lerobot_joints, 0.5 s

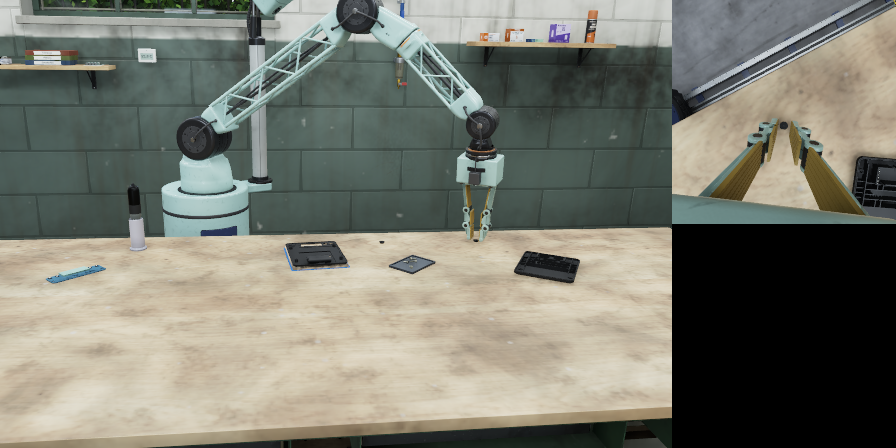R joints -44 50 85 8 44 97, 650 647 33, -5 8 -100, 85 53 0, 24. Torso joints 11. Base. Camera 1949 -577 580, -83 47 -29, 49 87 2
{"j1.pos": -44.1, "j2.pos": 49.5, "j3.pos": 85.2, "j4.pos": 7.7, "j5.pos": 44.4, "j6.pos": 96.9, "grip.pos": 14, "t1.pos": 10.8, "forward.pos": 0.0, "left.pos": 0.0, "turn_left.pos": 0.0}

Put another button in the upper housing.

{"j1.pos": -44.0, "j2.pos": 50.0, "j3.pos": 85.3, "j4.pos": 8.1, "j5.pos": 43.9, "j6.pos": 96.6, "grip.pos": 14, "t1.pos": 10.7, "forward.pos": 0.1, "left.pos": -0.1, "turn_left.pos": 0.0}
